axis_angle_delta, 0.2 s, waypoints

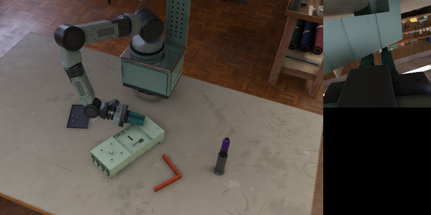R 299 73 89, -25 95 -21, -97 -25 1, 20. Camera 1345 531 1347, -66 -23 -72, -37 93 4

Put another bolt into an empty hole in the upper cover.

position: 0.1 -0.1 0.0
